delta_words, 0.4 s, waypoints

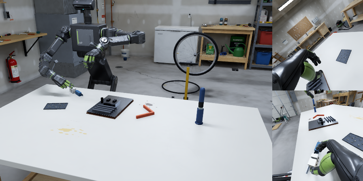R -524 646 1786, 49 71 51, 67 7 -74, 62, tips 15 8 124, 24 85 125, 6 86 126, -10 41 66, -21 39 59. L -336 455 1644, -18 94 -29, 49 34 80, 22, tips 15 -28 124, 24 -65 125, 6 -65 125, -10 -40 66, -21 -39 59. Base. Camera 1476, 0 36 93, 100 0 0

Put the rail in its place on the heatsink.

R right 6 down 27 away 5 open 1t500500500i500500500m500500500r500500500l500500500 L right 0 close 1t500500500i500500500m500500500r500500500l500500500 B500500500
